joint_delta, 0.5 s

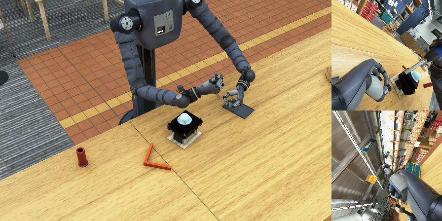R joints 31 8 -12 80 125 -50 19, 601 -38 357, -26 81 53, 96 26 8, 0, tips 67 94 79, 21 39 77, 5 31 67, -11 30 66, -28 41 75. L joints 37 26 -40 72 106 -48 19, 592 26 119, -30 -92 -24, -94 26 21, 0, tips 18 -41 106, 19 -54 108, 7 -44 66, -10 -42 59, -22 -40 53. Torso joints 680. Base. Camera 1607 -1094 1415, -60 44 -67, 60 80 -1

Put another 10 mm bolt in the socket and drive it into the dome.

R494490499492500495488500t497502501i500500495m500502495r500501496l500500497 L497486480530508549557500t501497498i500502499m500500500r500500501l500500500 B500500500
